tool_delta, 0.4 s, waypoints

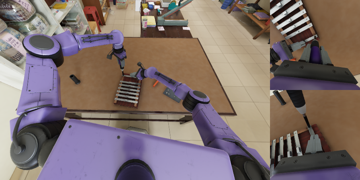R -27 649 507, -74 57 36, 44 0 90, 2. L -107 529 522, 1 100 1, -69 0 73, 31. Base. Camera 701, 0 88 48, 100 0 0

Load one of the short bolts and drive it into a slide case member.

R498500501500500500504 L500500505500500500490 B500500500
